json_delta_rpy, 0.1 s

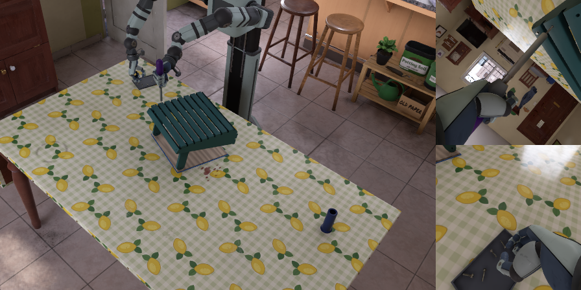R 524 -213 38, -46 47 -76, 84 -5 -54, 3, tips 14 28 91, 15 51 92, 6 36 62, -8 34 55. L 751 194 320, 50 86 -12, -85 51 11, 0, tips 29 -52 87, 16 -30 59, 5 -29 58, -8 -26 55. Base. Camera 1823 1338 1449, -58 -44 -69, -65 75 7

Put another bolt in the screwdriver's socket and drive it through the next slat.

{"left": {"position": {"x": 0.5, "y": 0.0, "z": -0.8}, "middle": {"middle_x": -0.2, "middle_y": 0.0, "middle_z": 1.0}}}
